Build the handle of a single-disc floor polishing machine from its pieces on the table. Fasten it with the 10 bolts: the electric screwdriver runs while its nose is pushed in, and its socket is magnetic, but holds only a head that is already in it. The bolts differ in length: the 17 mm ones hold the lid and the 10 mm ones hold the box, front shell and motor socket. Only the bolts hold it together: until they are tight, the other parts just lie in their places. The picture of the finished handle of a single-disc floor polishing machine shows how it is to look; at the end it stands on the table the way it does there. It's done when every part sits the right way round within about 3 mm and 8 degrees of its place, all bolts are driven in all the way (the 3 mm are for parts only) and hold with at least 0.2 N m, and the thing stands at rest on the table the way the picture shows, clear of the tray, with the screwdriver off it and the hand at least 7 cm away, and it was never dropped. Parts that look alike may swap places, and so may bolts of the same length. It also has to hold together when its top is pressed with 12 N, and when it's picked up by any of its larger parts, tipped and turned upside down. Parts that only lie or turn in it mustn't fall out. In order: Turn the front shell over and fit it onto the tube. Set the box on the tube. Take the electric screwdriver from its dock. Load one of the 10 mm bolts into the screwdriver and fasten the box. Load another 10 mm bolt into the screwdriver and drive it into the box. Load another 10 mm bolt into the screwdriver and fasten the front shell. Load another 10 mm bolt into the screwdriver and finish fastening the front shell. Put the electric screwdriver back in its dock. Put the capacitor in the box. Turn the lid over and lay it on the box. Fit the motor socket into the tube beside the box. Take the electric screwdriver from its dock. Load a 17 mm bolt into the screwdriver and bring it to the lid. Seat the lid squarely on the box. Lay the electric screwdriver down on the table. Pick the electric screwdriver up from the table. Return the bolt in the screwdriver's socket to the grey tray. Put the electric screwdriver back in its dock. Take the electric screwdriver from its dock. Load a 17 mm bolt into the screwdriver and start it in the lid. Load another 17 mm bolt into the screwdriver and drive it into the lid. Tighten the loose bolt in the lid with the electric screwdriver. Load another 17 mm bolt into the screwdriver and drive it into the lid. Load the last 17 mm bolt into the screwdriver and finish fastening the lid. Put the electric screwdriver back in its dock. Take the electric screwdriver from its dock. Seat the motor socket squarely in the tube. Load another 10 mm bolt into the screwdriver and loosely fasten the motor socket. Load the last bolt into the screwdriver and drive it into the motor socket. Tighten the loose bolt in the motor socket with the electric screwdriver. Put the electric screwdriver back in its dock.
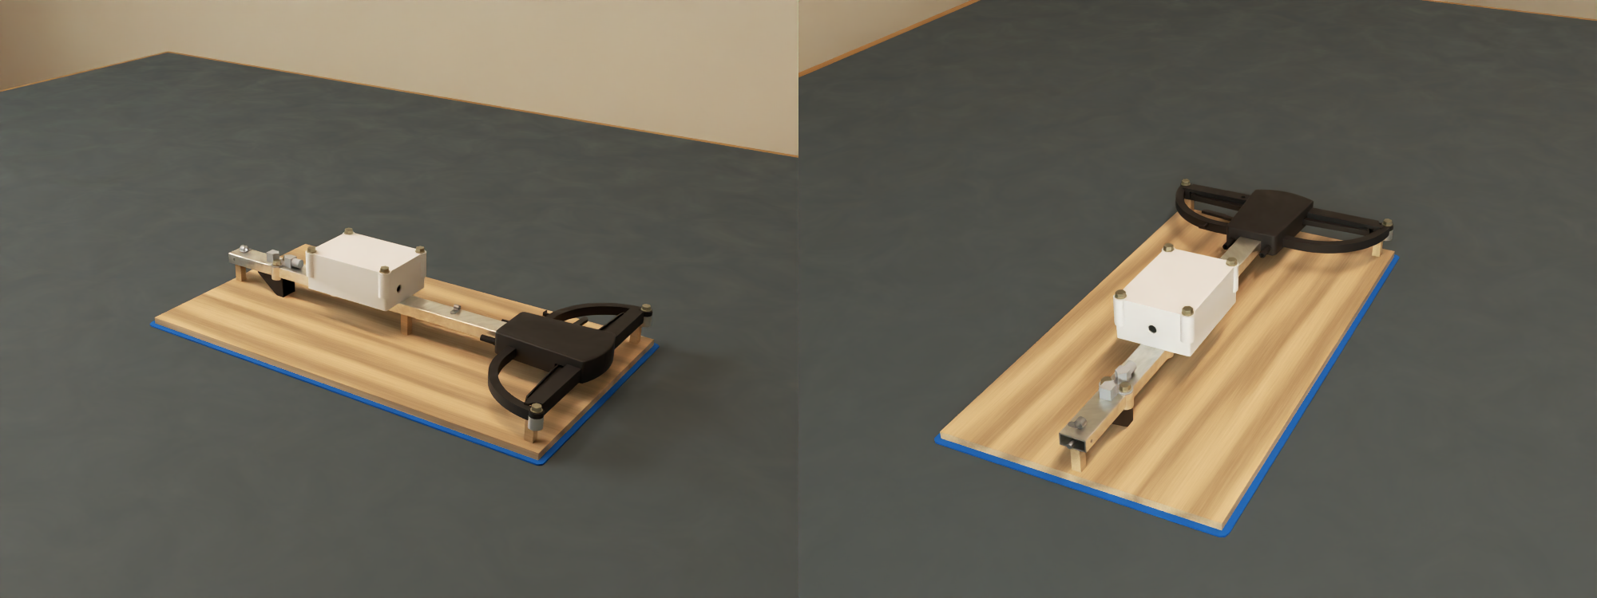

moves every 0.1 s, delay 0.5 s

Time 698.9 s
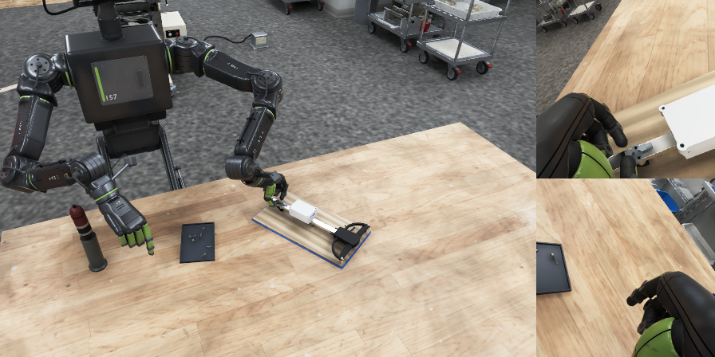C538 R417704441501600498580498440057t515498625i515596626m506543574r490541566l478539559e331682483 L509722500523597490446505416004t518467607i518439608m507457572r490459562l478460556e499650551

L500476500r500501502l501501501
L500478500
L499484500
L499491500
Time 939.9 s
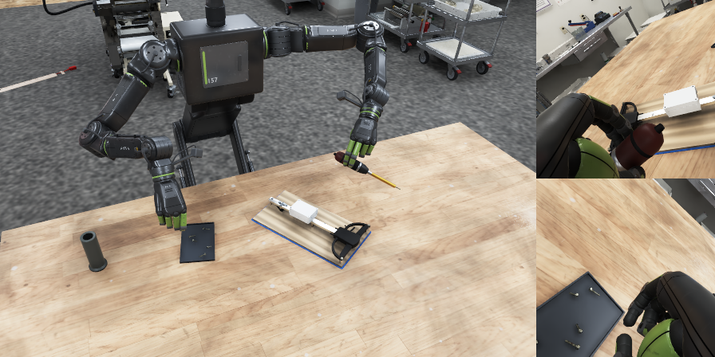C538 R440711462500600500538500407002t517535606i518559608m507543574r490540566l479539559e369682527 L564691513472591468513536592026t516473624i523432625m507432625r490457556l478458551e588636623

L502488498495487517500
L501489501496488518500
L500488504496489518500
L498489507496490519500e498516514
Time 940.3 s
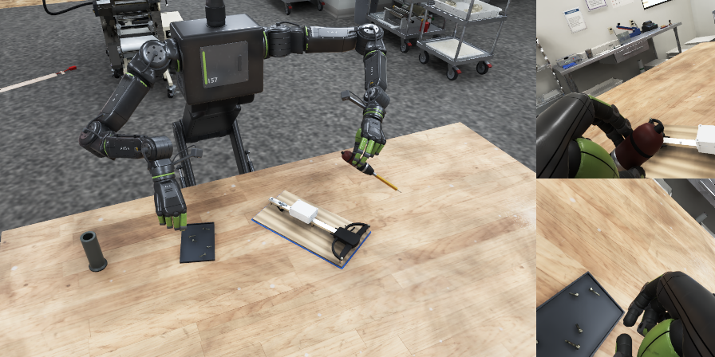C538 R440711463500600500538500407002t517535606i518559608m507543574r490540566l479539559e369682527 L566686508461579453483544588026t516473624i524432625m507432625r490457556l478458551e588639624

L497489509496490519500
L497490511497491520500e497518517
L495487512497492520500
L494489515498493521500e495514518
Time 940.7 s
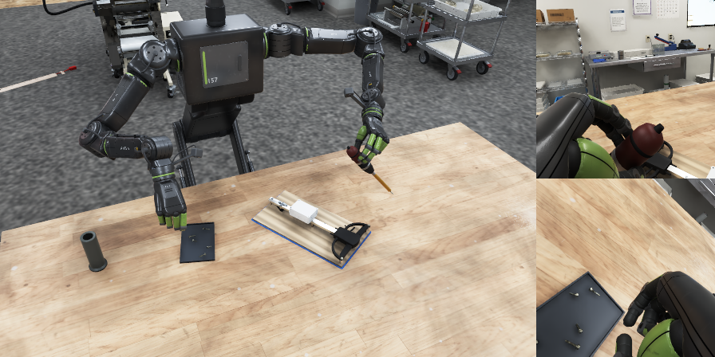C538 R440711463500600500538500407002t517535606i518559608m507543574r490540566l479539559e369682527 L567682507452566442459542581026t516473624i524432625m507432625r490457556l478458551e588643628

L493487516497494521500
R499500500 L494489518498494522500e494512520
L494490518498495520500
L495490515498497516500i499511498e495506515
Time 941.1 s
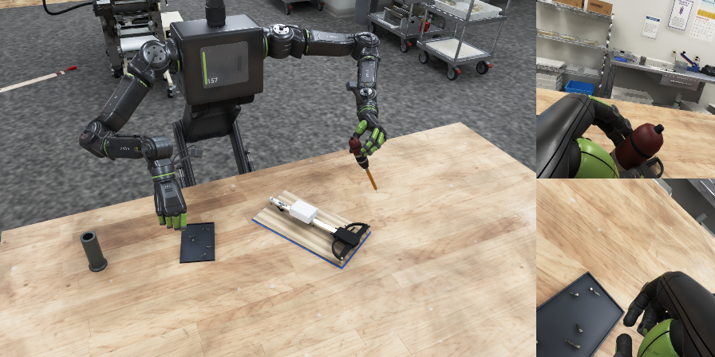C538 R440711463500600500538500407002t517535606i518559608m507543574r490540566l479539559e369683527 L566678511444547431437531572026t515473624i524432625m507432625r490457556l478458551e587650635

L496491510499498512500
L497495506499499507500
hold
hold
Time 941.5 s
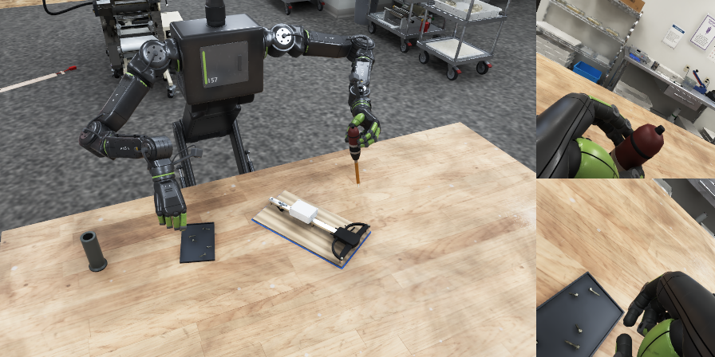C538 R440711462500600500538500407002t517535606i518559608m507543574r490540566l479539559e369683527 L563673517440527425424511564026t515473624i524432625m507432625r490457556l478458551e584654644

L499497500
L499498501500500500500t504474491
L499498501
Lm498514494
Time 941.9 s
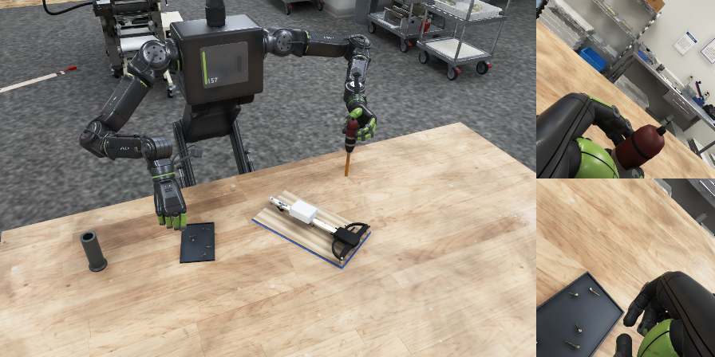C538 R440711462500600500538500407002t517535606i518559608m507543574r490540566l479539559e370683527 L562670521439516423422500562026t514472624i524432625m507431625r490457556l478458551e583655647

hold
Li499511497
Lm500513495
hold
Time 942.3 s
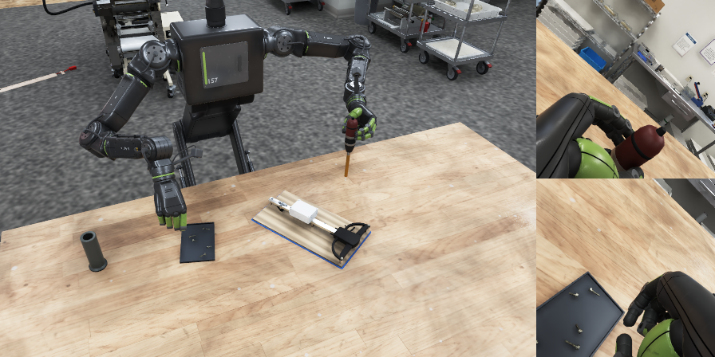C538 R440711462500600500538500407002t517535606i518559608m507543574r490540566l479539559e370683527 L562670521439516423422500562026t515472624i524432625m507431625r490457556l478458551e583655647

hold
hold
hold
hold
